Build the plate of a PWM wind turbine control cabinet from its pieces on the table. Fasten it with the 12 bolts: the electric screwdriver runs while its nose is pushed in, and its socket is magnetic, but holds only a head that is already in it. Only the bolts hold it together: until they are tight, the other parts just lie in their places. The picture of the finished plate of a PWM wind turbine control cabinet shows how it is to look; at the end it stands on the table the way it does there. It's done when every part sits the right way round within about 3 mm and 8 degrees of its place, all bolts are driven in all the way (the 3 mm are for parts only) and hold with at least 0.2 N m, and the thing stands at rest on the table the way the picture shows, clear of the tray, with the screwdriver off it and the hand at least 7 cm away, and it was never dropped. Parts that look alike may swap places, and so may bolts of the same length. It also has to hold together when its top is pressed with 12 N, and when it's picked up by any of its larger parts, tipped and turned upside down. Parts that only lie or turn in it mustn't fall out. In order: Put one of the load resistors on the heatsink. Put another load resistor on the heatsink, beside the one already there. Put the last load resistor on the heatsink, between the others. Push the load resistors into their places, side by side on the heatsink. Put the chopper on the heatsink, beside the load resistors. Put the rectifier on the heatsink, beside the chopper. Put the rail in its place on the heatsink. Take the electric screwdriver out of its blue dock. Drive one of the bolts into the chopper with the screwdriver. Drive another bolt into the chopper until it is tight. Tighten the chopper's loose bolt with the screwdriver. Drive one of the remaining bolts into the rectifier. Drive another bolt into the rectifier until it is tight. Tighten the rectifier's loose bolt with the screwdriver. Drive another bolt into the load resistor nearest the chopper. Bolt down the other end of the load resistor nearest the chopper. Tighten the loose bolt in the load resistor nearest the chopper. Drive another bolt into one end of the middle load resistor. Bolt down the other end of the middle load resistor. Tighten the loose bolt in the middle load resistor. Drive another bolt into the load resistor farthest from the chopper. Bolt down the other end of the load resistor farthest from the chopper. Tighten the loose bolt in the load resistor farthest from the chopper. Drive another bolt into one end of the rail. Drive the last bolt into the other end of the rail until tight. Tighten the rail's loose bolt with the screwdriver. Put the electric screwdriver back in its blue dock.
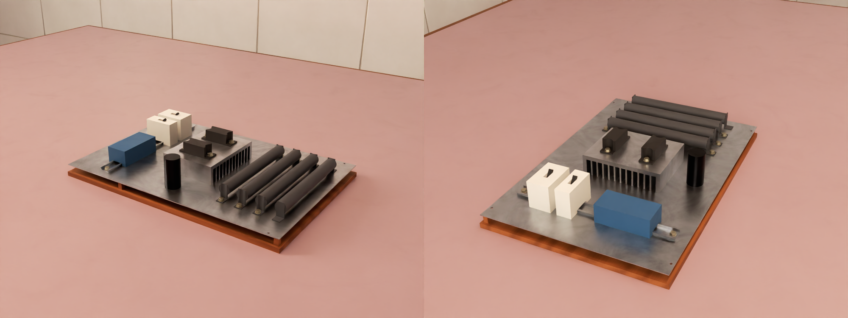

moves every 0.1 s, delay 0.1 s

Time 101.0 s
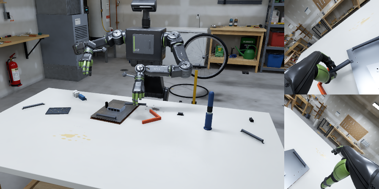C521 R410615633500594466498466406096t515488623i523606624m506606625r490540566l479539560e373593737 L484656612499599487509513599009t516467624i524444626m506443625r490457556l478458551e566610647

L450496496500509500500
L451496496500509501500
L452496496501508501500
L456499496500507501500e461493504
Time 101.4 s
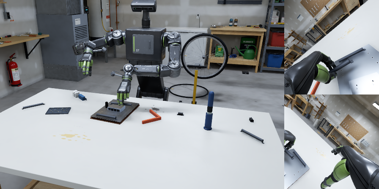C521 R410615633500594466498466406096t515488623i523606624m506606625r490540566l479539560e373593737 L461655610498599488523512597009t516467624i524444626m506443625r490457556l478458551e548609646

L461503496500507501500
L470507497500505501500
L479509498500503501500
L489511499499502501500
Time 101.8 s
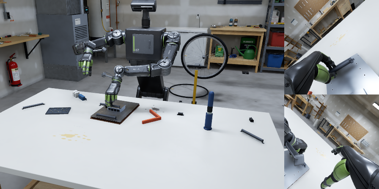C521 R410615633500594466498466406096t515488623i523606624m506606625r490540566l479539560e373593737 L445658608497599489531512594009t516467624i524444626m506443625r490457556l478458551e533607648

L496511500
L500507501
hold
hold
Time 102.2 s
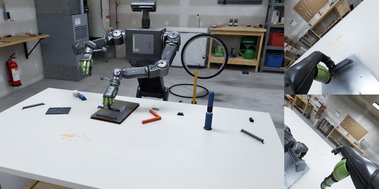C521 R410615633500594466498466406096t515488623i523606624m506606625r490540566l479539560e373593737 L442662608496599488532513594009t516467624i524444626m506443625r490457556l478458551e529608650

hold
hold
Lm500506497
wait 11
Li498509497
hold
hold
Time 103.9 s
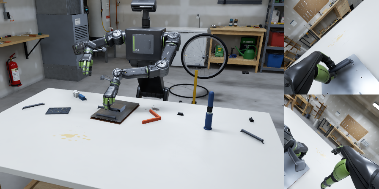C521 R410615633500594466498466406096t515488623i523606624m506606625r490540566l479539560e373593737 L443662608496599488532513594009t516467624i524444626m507443625r490457556l478458551e529609650

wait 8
Lt502482493
hold
Li497510496
Lt502482494
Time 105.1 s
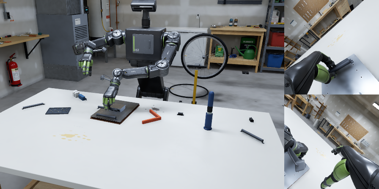C521 R410615633500594466498466406096t515488623i523606624m506606625r490540566l479539560e373593737 L443662608496599488532513594009t516467624i524443626m507442625r490457556l478458551e529609650

hold
hold
hold
hold
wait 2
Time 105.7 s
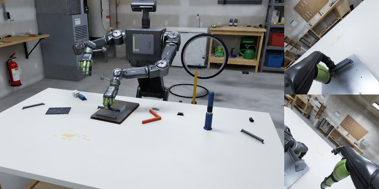C521 R410615633500594466498466406096t515488623i523606624m506606625r490540566l479539560e373593737 L443662608496599488532513594009t515467624i523443626m507442625r490457556l478458551e529609650

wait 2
L503504502501500500500
L505513503501501499500
L505517503
L503514502m499507497
L502509501
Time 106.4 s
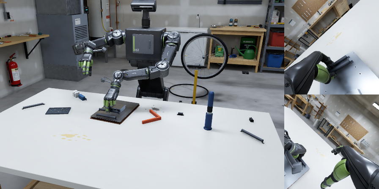C521 R410615633500594466498466406096t515488623i523606624m506606625r490540566l479539560e373593737 L444667609497599489533511594009t515467624i523443626m507442625r490457556l478458551e530611651

L502505501
L502503501
L501502501
L501501501
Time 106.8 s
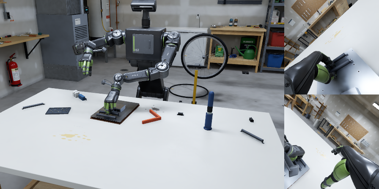C521 R410615633500594466498466406096t515488623i523606624m506606625r490540566l479539560e373593737 L444670609497599489533511594009t515467624i523443626m506442625r490457556l478458551e530612652

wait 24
Lt502483494
hold
hold
hold
hold
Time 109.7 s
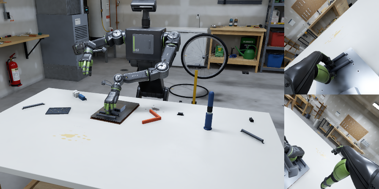C521 R410615633500594466498466406096t515488623i523606624m506606625r490540566l479539560e373593737 L444671609497599489533511594009t515467624i523443626m506442625r490457556l478458551e529613653

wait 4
Li499509497
L502499501t501488496i499507498m500505498
Lt500496499i500502499m500502499
Lt500501500i499499500m500499500
Lt500503500i500497500m500497500
Li499497500
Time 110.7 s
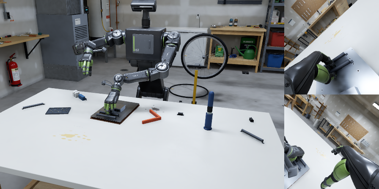C521 R410615633500594466498466406096t515488623i523606624m506606625r490540566l479539560e373593737 L444671609497599489533512594012t515468624i524442626m507442625r490457556l478458551e530613653

hold
L501498500
L501495500t500498500i500497500m500499500r500502503l501502502e498495497
L501492500i501498500r500503504l501503503
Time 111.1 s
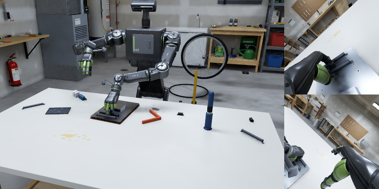C521 R410615633500594466498466406096t515488623i523606624m506606625r490540566l479539560e373593737 L444671609497599489533512594016t515470624i523439626m507439625r490457556l478458551e530613653

L502491500m500499500
L501490501
L501486501r500500502l500500502
L501483501l500499504
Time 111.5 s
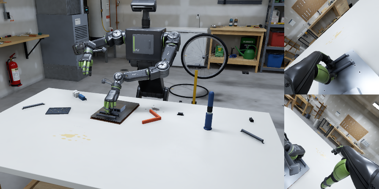C521 R410615633500594466498466406096t515488623i523606624m506606625r490540566l479539560e373593737 L444668609497599489533512594016t515469624i524438626m507438625r490460560l479461554e530611651

L501481501r500500502
L501483501r500500502l500500503
L501489501r500500502
Lr500500502
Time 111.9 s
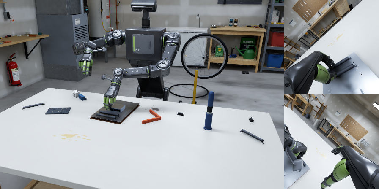C521 R410615633500594466498466406096t515488623i523606624m506606625r490540566l479539560e373593737 L444661609497599489533512594016t515468624i524438626m507438625r490460562l479461558e531608649

Lr500500502l500500501
Lr500500502
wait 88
Ri499500500m499490500
Ri496500500m499466493
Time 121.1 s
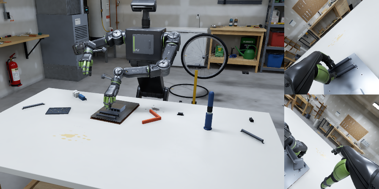C521 R410615633500594466498466406096t515488623i523606624m506606625r490540566l479539560e373593737 L444660609497599489533511594016t515468624i524438626m507438625r490460566l479461559e531608649

Ri493500500m499446471
Ri494500500m500453457
Ri496500500m500475463
Rm500493479
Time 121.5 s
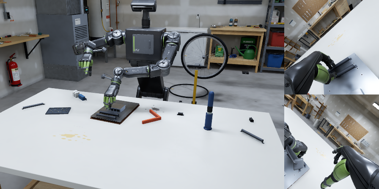C521 R410615633500594466498466406075t515488623i517606624m505551597r490540566l479539560e373593737 L444660609497599489533511594016t515468624i524438626m507438625r490460566l479461559e531608649

Rm501499491
Rm501500495
hold
hold
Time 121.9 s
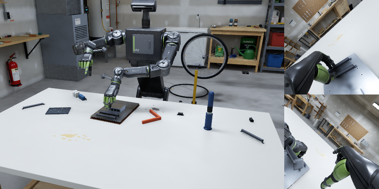C521 R410615633500594466498466406072t515488623i515605624m506544575r490540566l479539560e373593737 L444660609497599489533511594016t515468624i524438626m507438625r490460566l479461559e531608649

hold
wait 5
R503500499501498500500 L503493500
R507501497501495501500 L507483500
R511505495502491502500 L515475499499501501500
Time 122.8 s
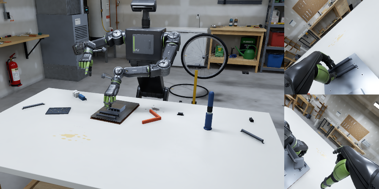C521 R411615633501594467500467406072t515488623i515605624m506544574r490540566l479539560e373593736 L445658609497599489533512594016t515468624i524438626m507438625r490460566l479461559e531608649

R514512493503487503500 L526471497498502501500e528489487
R516517491504485503500 L536472496498502501500
R517521491504484503500 L543474496497503501500
R518521491504484502500 L546476496497504502500e549491492
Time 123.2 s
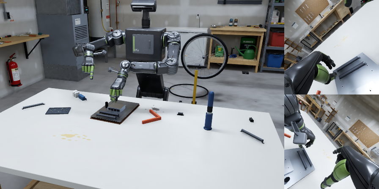C521 R416621629503596472520472406072t515488623i515605624m506544574r490540566l479539560e374595732 L457647608495599486535515592016t515468624i524438626m507438625r490460566l479461559e543604644

R518521491504484502500 L546478495497503502500
R517521492504484503500 L546479496497503502500
R517521492504483503500 L546478497497504501500e549487503
R517521491504483503500 L546477497497504501500
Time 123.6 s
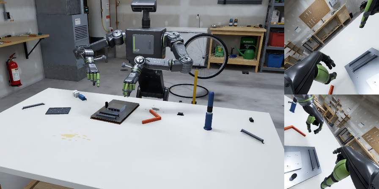C521 R424631626505598479544479413072t515488623i515605624m506544574r490540566l479539560e377598724 L476637605491598481539521590016t515468624i524438626m507438625r490460566l479461559e565601643

R517521491504484503500 L547477496497503502500
R517521491504484503500 L547479495497503502500
R516521491504483503500 L547478495497503502500
R516521490504483503500 L546477494497503502500e546480520
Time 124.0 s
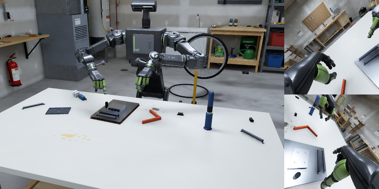C521 R431641622505599487565487425072t515488623i515605624m506544574r490540566l479539560e382602715 L496628603488596476543527586016t515468624i524438626m507438625r490460566l479461559e587595647

R517522491504484503500 L545477494497504501500
R518522491504484503500 L542478494498504501500
R518523491504484503500 L538480496498503502500
R517523491503484503500 L533481497497502502500
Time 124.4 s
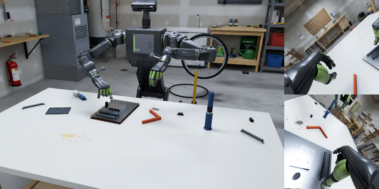C521 R438651617503600495582494443072t515488623i515605624m506544574r490540566l479539560e391605704 L515618601484595473547531583016t515468624i524438626m507438625r490460566l479461559e606586658

R515521491503486502500 L527485498498502501500
R512520493503488502500 L517490499
R509519495502491502500 L507495500
R505514498501495501500 L501498501500500500500
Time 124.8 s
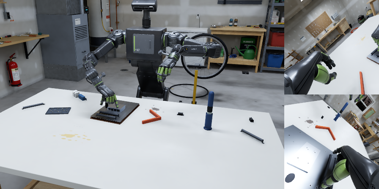C521 R444661614501600500592500461072t515488623i515605624m506544574r490540566l479539560e402607693 L525613600482594471548534581016t515468624i524438626m507438625r490460566l479461559e615582666

L499499501
R500500501
hold
hold
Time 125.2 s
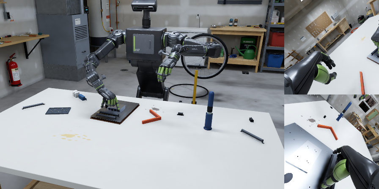C521 R445664613500600501593500464072t515488623i515605624m506544574r490540566l479539560e405608691 L525613599482594471548534581016t515468624i524438626m507438625r490460566l479461559e615582666

hold
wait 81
R499503502
R498510503
R498513503499501500500
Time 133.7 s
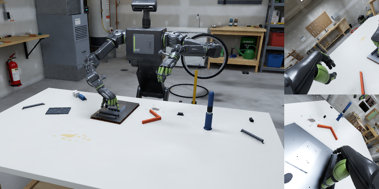C521 R445664613500600501593500463072t515488623i515605624m506544574r490540566l479539560e405608691 L525613599482594471548534581016t515468624i524438626m507438625r490460566l479461559e615582666

R498511502
R499507502
R500505502
R500503501
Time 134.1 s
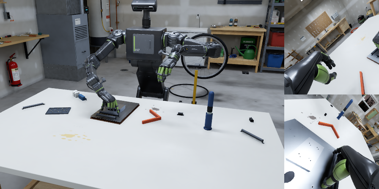C521 R444669613500600500593500463072t515488623i515605624m506544574r490540566l479539560e406610692 L525613599482594471548534581016t515468624i524438626m507438625r490460566l479461559e615582666

R499501499
R498500497
R498500496
R498501495
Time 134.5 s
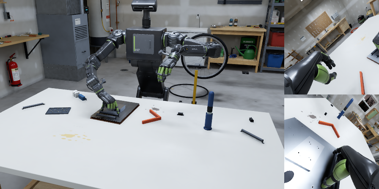C521 R444671613500600500593500463072t515488623i515606624m506544574r490540566l479539560e407611691 L525613599482594471548534581016t515468624i524438626m507438625r490460566l479461559e615582666

R497501495
R497500496
R497499497
hold
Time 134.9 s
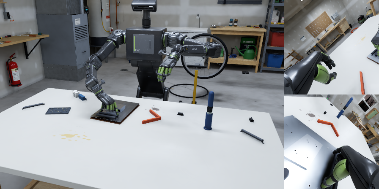C521 R443672610500600500593500463072t515488623i515606624m506544574r490540566l479539560e410610689 L525613599482594471548534581016t515468624i524438626m507438625r490460566l479461559e615582666

hold
R501497502
R500495502
R499492502
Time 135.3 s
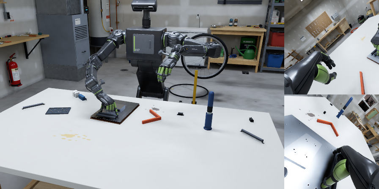C521 R443671610500600500593500463072t515488623i515606624m506544574r490540566l479539560e410610689 L525613599482594471548534581016t515468624i524438626m507438625r490460566l479461559e615582666

R499489502
R500486502
R500484502
R500487502
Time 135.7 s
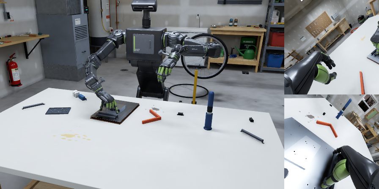C521 R443667610500600500593500463072t515488623i515606624m506544574r490540566l479539560e408609689 L525613599482594471548534581016t515468624i524438626m507438625r490460566l479461559e615582666

R499494501
hold
hold
hold
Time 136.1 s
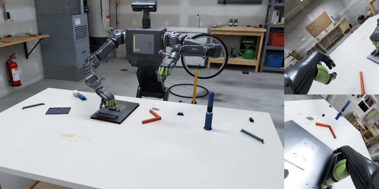C521 R443664610500600500593500463072t515488623i515606624m506544574r490540566l479539560e407608689 L525613599482594471548534581016t515468624i524438626m507438625r490460566l479461559e615582666

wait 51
R500498502
R500491502e496493498
R499483501
R499485501
hold
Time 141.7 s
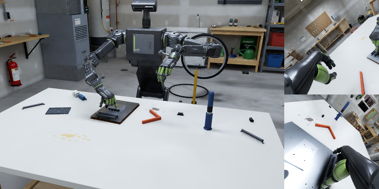C521 R443661610500600500593500463072t515488623i515606624m506544574r490540566l479539560e406605689 L525613599482594471548534581016t515468624i524438626m507438625r490460566l479461559e615582666

hold
R500499501
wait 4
B500499501
B498493506
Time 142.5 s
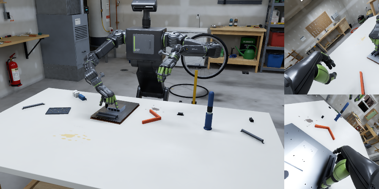C521 R443659610500600500593500463072t515488623i515606624m506544574r490540566l479539560e405605689 L525613599482594471548534581016t515468624i524438626m507438625r490460566l479461559e615582666

B496481515
R498499503500500500500 B494468525
B492457534
B491448541
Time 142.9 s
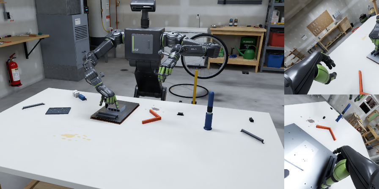C521 R443659611499600500594501467072t515488623i515606624m506544574r490540566l479539560e400605689 L526614603483594471544534583016t515468624i524438626m507438625r490460566l479461559e611582674

B490442546
B490439548
B490438549
B490440548
